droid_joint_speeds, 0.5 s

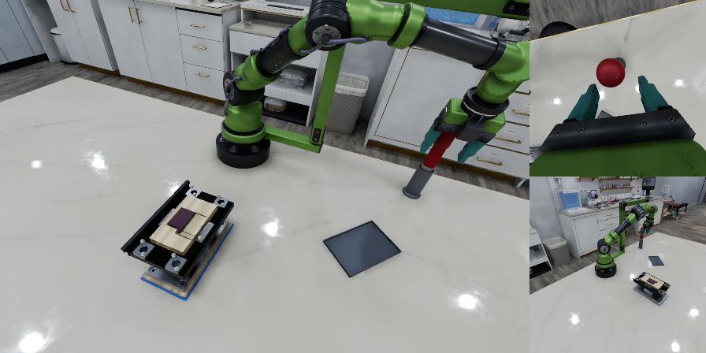R joints -57 47 52 70 -49 91 76, -10 510 169, -24 -1 -97, 0 100 -1, 70. Camera 607 294 500, -70 -25 -67, -38 92 6

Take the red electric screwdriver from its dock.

[-0.02, 0.08, 0.20, 0.05, -0.16, -0.05, 0.24, 0.25]
